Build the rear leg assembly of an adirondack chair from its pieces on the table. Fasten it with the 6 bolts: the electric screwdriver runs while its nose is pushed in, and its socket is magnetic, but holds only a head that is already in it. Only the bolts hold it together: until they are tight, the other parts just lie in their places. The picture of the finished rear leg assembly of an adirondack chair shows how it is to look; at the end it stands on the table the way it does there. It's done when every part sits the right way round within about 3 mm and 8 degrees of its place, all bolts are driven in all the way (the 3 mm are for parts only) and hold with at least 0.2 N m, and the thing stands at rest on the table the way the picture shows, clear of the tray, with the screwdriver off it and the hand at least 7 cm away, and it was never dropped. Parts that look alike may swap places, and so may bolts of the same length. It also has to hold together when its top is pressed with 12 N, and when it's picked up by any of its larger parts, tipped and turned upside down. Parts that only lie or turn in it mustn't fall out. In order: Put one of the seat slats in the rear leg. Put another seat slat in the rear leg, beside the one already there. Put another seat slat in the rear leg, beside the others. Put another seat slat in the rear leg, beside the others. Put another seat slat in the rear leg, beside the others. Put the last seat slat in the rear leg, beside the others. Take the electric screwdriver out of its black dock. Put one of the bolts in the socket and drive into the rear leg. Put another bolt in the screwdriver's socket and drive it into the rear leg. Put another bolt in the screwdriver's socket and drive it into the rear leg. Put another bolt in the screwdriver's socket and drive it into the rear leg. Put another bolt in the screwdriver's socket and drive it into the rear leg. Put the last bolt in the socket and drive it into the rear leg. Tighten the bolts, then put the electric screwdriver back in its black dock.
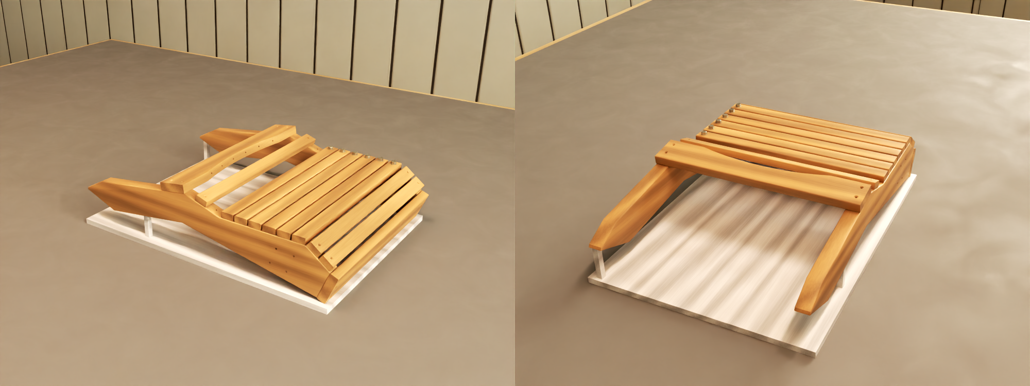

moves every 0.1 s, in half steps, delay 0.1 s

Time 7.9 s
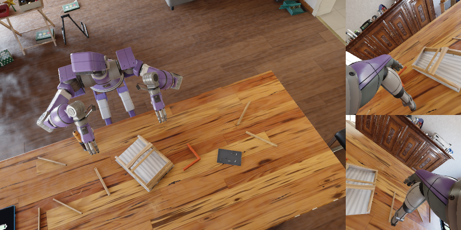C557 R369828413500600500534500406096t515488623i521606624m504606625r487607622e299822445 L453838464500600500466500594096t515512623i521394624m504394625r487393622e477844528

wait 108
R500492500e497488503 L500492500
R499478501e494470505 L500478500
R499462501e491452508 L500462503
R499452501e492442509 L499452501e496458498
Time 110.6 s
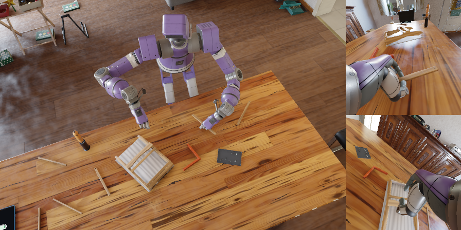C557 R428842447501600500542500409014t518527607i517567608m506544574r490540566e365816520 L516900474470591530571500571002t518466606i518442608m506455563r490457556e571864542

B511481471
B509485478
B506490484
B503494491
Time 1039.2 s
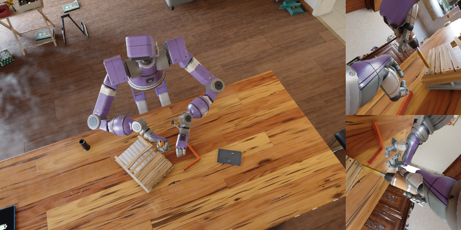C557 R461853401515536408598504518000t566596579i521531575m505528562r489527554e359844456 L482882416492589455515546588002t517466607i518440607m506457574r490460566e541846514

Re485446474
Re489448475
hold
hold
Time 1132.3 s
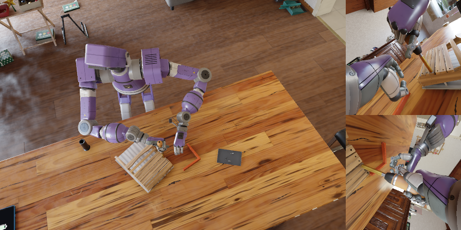C557 R463858405546537419586505551000t566596579i521531575m505528562r489527553e350845447 L479881419493589455516546588002t517466606i518440608m506457574r490460566e522834526

R499508499
hold
hold
R500510500
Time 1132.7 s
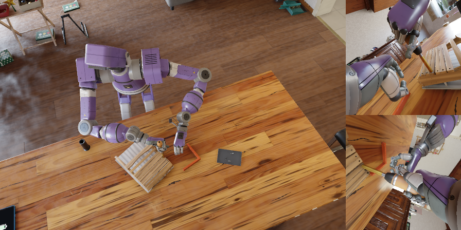C557 R463858405546537419586505551000t566596579i521531575m505528562r489527553e350845448 L479881419493589455516546588002t517466606i518440608m506457574r490460566e522834526

hold
hold
hold
R499510499
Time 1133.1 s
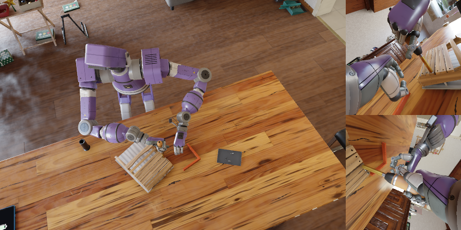C557 R463859405546537419586505551000t566595579i521532575m505528563r489527554e350845448 L479881419493589455516546588002t517466606i518440608m506457574r490460566e522834526

hold
hold
hold
hold
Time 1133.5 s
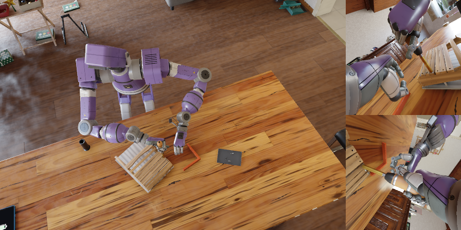C557 R463859405546537419586505551000t566596579i521531575m505528562r489527553e350845448 L479881419493589455516546588002t517466606i518440608m506457574r490460566e522834526

hold
R500510497
hold
R500510500
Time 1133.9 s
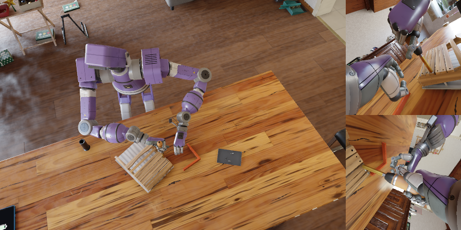C557 R463859405546537419586505551000t566596579i521531575m505528562r489527553e350845448 L479881419493589455516546588002t517466606i518440608m506457574r490460566e522834526

hold
hold
R499510499
hold
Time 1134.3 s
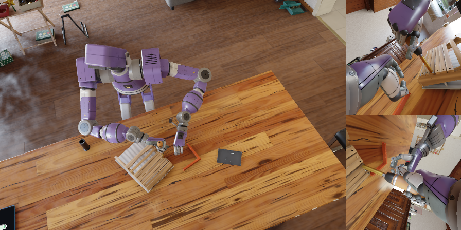C557 R463859405546537419586505551000t566596579i521531575m505528562r489527553e350845448 L479881419493589455516546588002t517466606i518440608m506457574r490460566e522834526

hold
hold
hold
hold
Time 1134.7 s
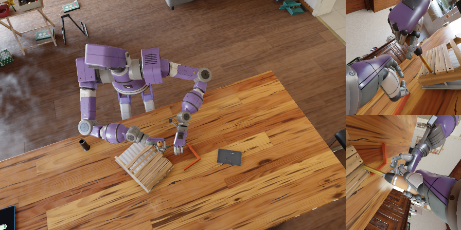C557 R463859405546537419586505551000t566596579i521531575m505528562r489527553e350845448 L479881419493589455516546588002t517466606i518440608m506457574r490460566e522834526

hold
hold
hold
hold
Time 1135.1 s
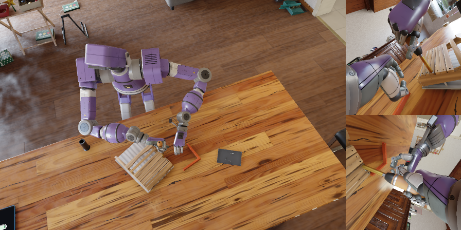C557 R463859405546537419586505551000t566596579i521531575m505528562r489527553e350845448 L479881419493589455516546588002t517466606i518440608m506457574r490460566e522834526

hold
hold
hold
hold
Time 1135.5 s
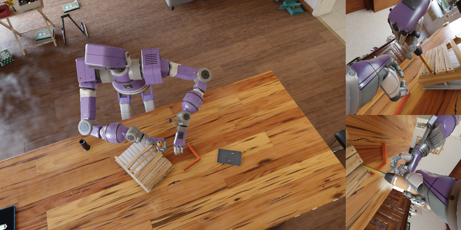C557 R463859405546537419586505551000t566596579i521531575m505528562r489527553e350845448 L479881419493589455516546588002t517466606i518440608m506457574r490460566e522834526

hold
hold
Re493486493
hold
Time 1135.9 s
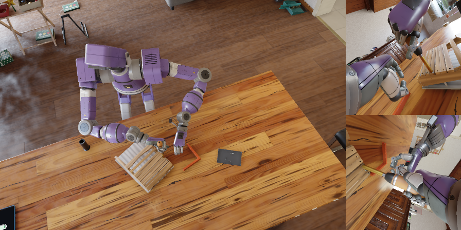C557 R463859405546537419586505551000t566596579i521531575m505528562r489527553e349844447 L479881419493589455516546588002t517466606i518440608m506457574r490460566e522834526

hold
hold
hold
hold
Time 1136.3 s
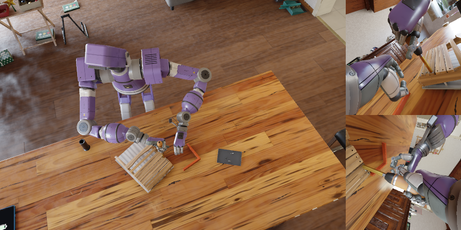C557 R463859405546537419586505551000t566596579i521531575m505528562r489527553e349842446 L479881419493589455516546588002t517466606i518440608m506457574r490460566e521834526

hold
hold
hold
hold
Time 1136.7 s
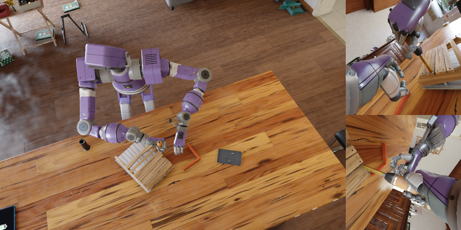C557 R463859405546537419586505551000t566596579i521531575m505528562r489527553e349842446 L479881419493589455516546588002t517466606i518440608m506457574r490460566e521834526

hold
hold
hold
hold
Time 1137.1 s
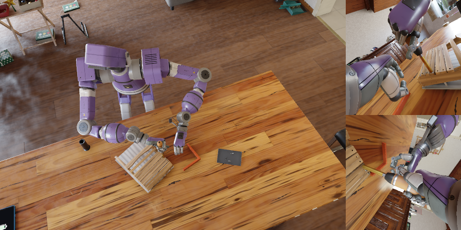C557 R463859405546537419586505551000t566596579i521531575m505528562r489527553e349842446 L479881419493589455516546588002t517466606i518440608m506457574r490460566e521834526

hold
hold
hold
hold
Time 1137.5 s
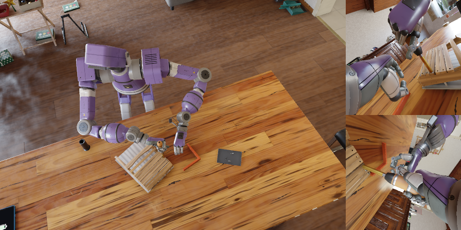C557 R463859405546537419586505551000t566596579i521531575m505528562r489527553e349842446 L479881419493589455516546588002t517466606i518440608m506457574r490460566e521834526

hold
hold
hold
hold
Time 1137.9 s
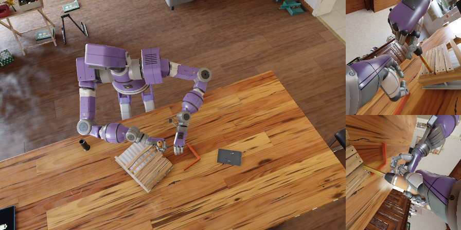C557 R463859405546537419586505551000t566596579i521531575m505528562r489527553e349842446 L479881419493589455516546588002t517466606i518440608m506457574r490460566e521834526

hold
hold
hold
hold
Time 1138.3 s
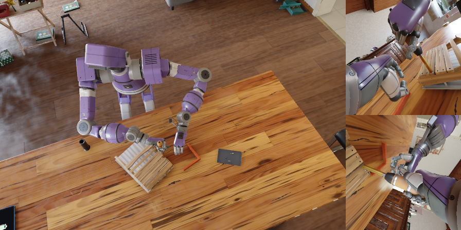C557 R463859405546537419586505551000t566596579i521531575m505528562r489527553e349842446 L479881419493589455516546588002t517466606i518440608m506457574r490460566e521834526

hold
hold
hold
hold
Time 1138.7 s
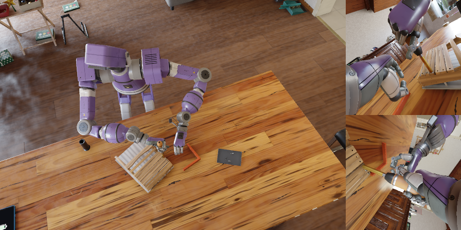C557 R463859405546537419586505551000t566596579i521531575m505528562r489527553e349842446 L479881419493589455516546588002t517466606i518440608m506457574r490460566e521834526

hold
hold
hold
hold
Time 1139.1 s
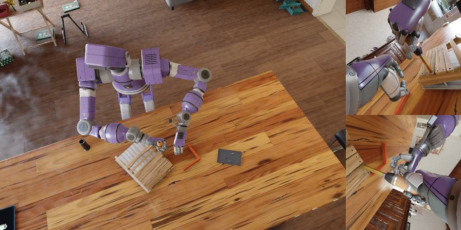C557 R463859405546537419586505551000t566596579i521531575m505528562r489527553e349842446 L479881419493589455516546588002t517466606i518440608m506457574r490460566e521834526

hold
hold
hold
hold
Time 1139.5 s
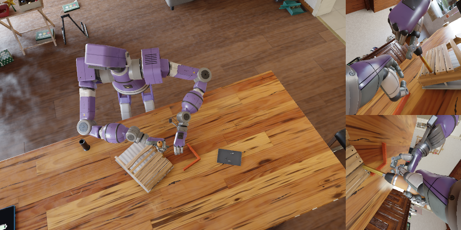C557 R463859405546537419586505551000t566596579i521531575m505528562r489527553e349842446 L479881419493589455516546588002t517466606i518440608m506457574r490460566e521834526

hold
hold
hold
hold
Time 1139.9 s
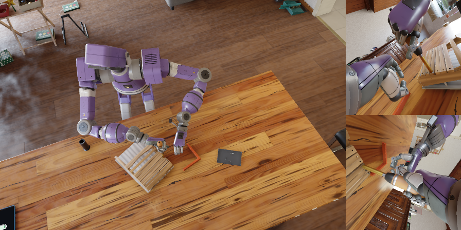C557 R463859405546537419586505551000t566596579i521531575m505528562r489527553e349842446 L479881419493589455516546588002t517466606i518440608m506457574r490460566e521834526

hold
hold
hold
hold
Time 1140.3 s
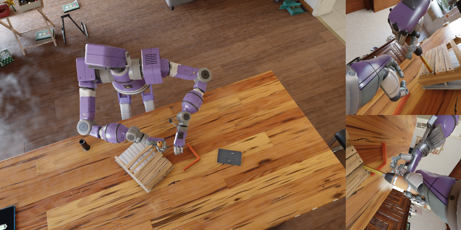C557 R463859405546537419586505551000t566596579i521531575m505528562r489527553e349842446 L479881419493589455516546588002t517466606i518440608m506457574r490460566e521834526

hold
hold
R500508500
R500504500
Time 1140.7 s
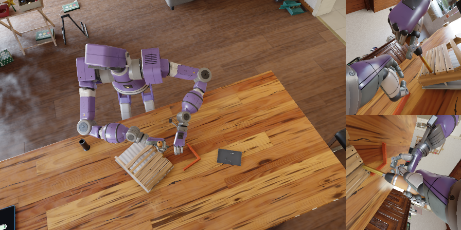C557 R463859405546537419586505551000t566596579i521531575m505528562r489527553e349842446 L479881419493589455516546588002t517466606i518440608m506457574r490460566e521834526

R499500501
R499496501
R499496501
R499496501
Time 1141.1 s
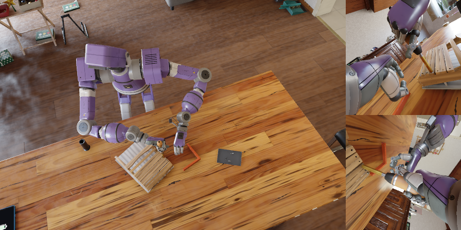C557 R463858405546537419586505551000t566596579i521531575m505528562r489527553e349842446 L479881419493589455516546588002t517466606i518440608m506457574r490460566e522834526

R499496501
R499494501
hold
hold
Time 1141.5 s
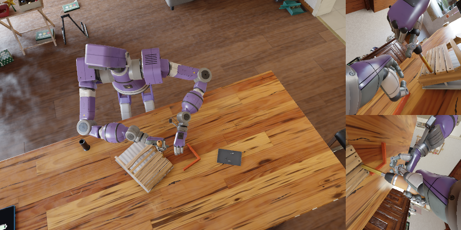C557 R462858405546536419586505551000t566596578i521531575m505528562r489527553e348843446 L479881419493589455516546588002t517466606i518440608m506457574r490460566e522834526

hold
hold
hold
hold
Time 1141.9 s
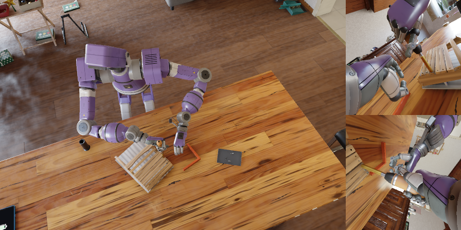C557 R462858405546536419586505551000t566596578i521531575m505528562r489527553e348843446 L479881419493589455516546588002t517466606i518440608m506457574r490460566e522834526

hold
hold
hold
hold
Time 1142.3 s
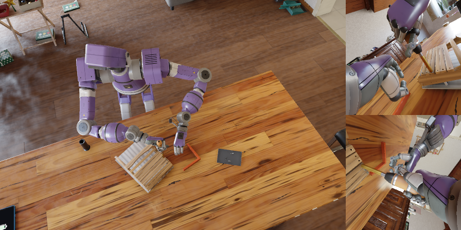C557 R462857405546536419586505551000t566596578i521531575m505528562r489527553e348842446 L479881419493589455516545588002t517466606i518440608m506457574r490460566e522834526

hold
R501498501
R506498500500500506500
R507498502498500507500
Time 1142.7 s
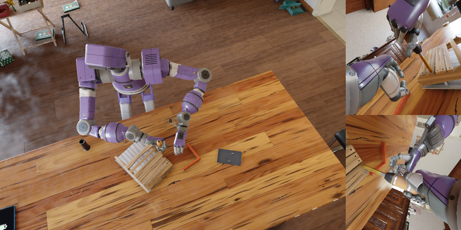C557 R463857405546536419586506551000t566596578i521531575m505528562r489527553e349842446 L479881419493589455516545588002t517466606i518440608m506457574r490460566e522834526

R502498506497500503500
R495498507497500497500
R490498506500500492500
R489500502503500492500
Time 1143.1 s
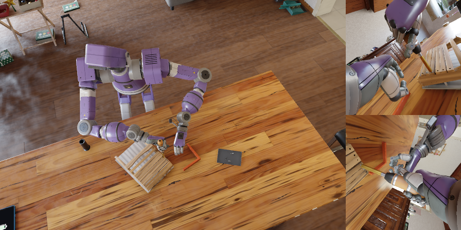C557 R463857406545534418586508551000t566596578i521531575m505528562r489527553e349843446 L479881419493589455516545588002t517466606i518440608m506457574r490460566e521834526

R490500495506500495500
R495502488508500500500
R501502489508500503500
R506500492505500506500
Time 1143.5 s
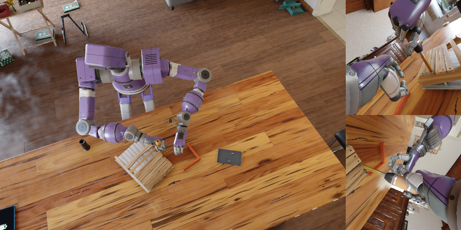C557 R461857405547535419586503551000t566596578i521531575m505528562r489527553e347843447 L479881419493589455516546588002t517466606i518440608m506457574r490460566e521834526

R509500498502498509500
R510500502500498508500
R508498506495500507500
R505496509494500502500
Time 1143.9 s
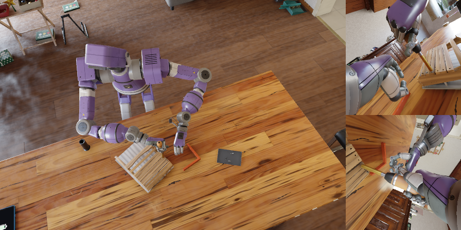C557 R463858404545538420585507552000t566596578i521531575m505528562r489527553e350840445 L479881419493589455516545588002t517466606i518440608m506457574r490460566e521834526

R498498507497500497500
R491500502502500493500
hold
hold
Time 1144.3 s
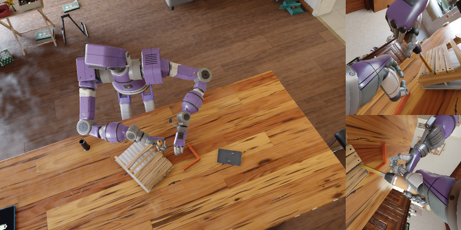C557 R463857405546536419586506551000t566596578i521531575m505528562r489527553e349841446 L479881419493589455516546588002t517466606i518440608m506457574r490460566e522834526

hold
hold
hold
hold
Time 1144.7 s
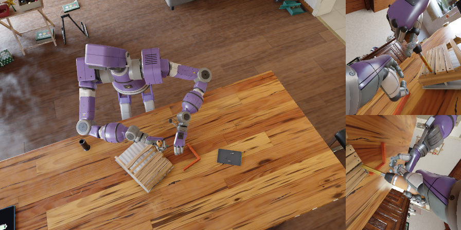C557 R463857405546536419586505551000t566596578i521531575m505528562r489527553e348842446 L479881419493589455516545588002t517466606i518440608m506457574r490460566e521834526

hold
hold
hold
R500492500
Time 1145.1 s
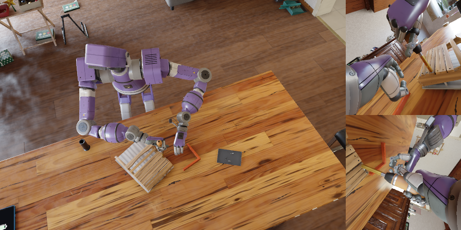C557 R463857405546536419586505551000t566596578i521531575m505528562r489527553e348842446 L479881419493589455516545588002t517466606i518440608m506457574r490460566e521834526

R500484500
R500478500
R500478500
R500484500
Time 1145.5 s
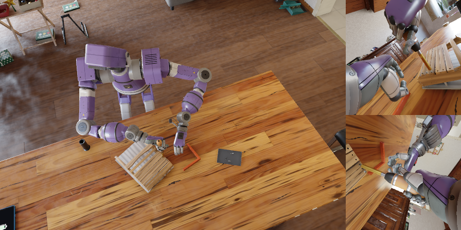C557 R463855405546536419586505551000t566596578i521531575m505528562r489527553e348840445 L479881419493589455516545588002t517466606i518440608m506457574r490460566e521834526

hold
hold
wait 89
Lt500499500i500501500
R494496500506504500500 L499508487507502502500t500498499i500502499
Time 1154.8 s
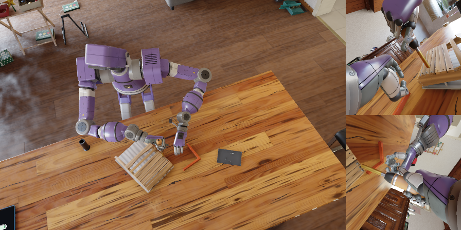C557 R463853405546536419586505551000t566596578i521531575m505528562r489527553e348839445 L479881419493589455516545588002t517466606i518440608m506457574r490460566e521834526

R489494497513508502500 L499518466514502504500t501496498i501505498m500500498r500499498
R481494493521514503500 L502530439521500505500t500499500i500501500m500500501r500499500e491516427
R474492491528520502500 L500542419528500507500m500500501
R468492491534522502500 L495550408534502508500r500500501
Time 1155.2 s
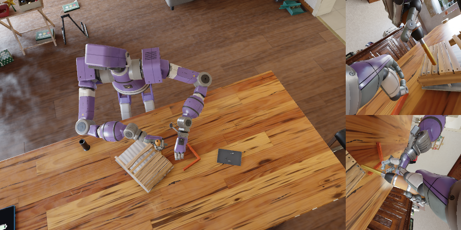C557 R460853404540544420589501546000t566596578i521531575m505528562r489527553e348839445 L479886410490593465515536592000t518463605i519443607m506457574r490459565e521834518

R468490488534522502500 L496548405534504508500t500501501i500499500
R468492488532522503500 L496548405535504509500
R469494490532522503500 L500546406534502508500
R468494491532522503500 L499540421528502507500
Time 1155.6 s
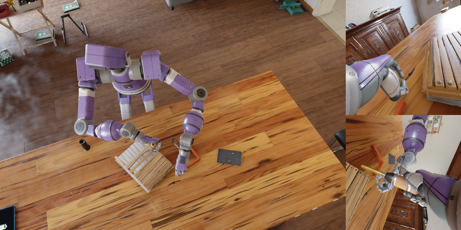C557 R452852402526565428596493528000t566596578i521531575m505528562r489527553e347838444 L479898390482598492516510598000t517464607i518442608m506457575r490459566e510841488

R468498494532522503500 L498532438524502506500
R468502497531524502500 L499520463
R467504500530526500500
R469506501531526502500 L503502497500498500500
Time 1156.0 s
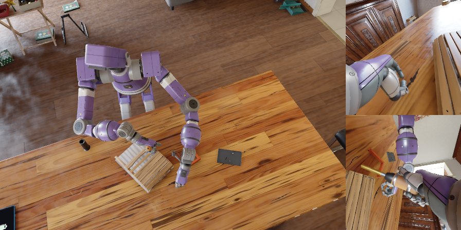C557 R444853401514579441599490510000t566596578i521531575m505528562r489527553e346837444 L478903381479598503517500599000t517464607i518442608m506457575r490459566e500842476

R469506501530524503500
R467506500530526503500 L500500500500500500500
R466508498531526502500 L500500500
R469508498528526502500
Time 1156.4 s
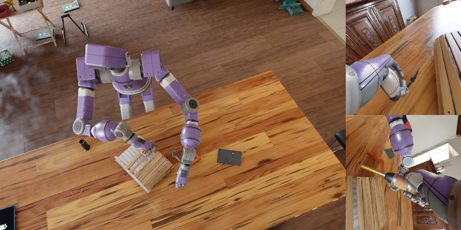C557 R437855402504590458599491490000t566596578i521531575m505528562r489527553e345837444 L478903381479598504516500599000t517464607i518442608m506457575r490459566e500842475

R469508501528526502500
R469506504527528503500
R467506505527528503500
R468506507527530503500
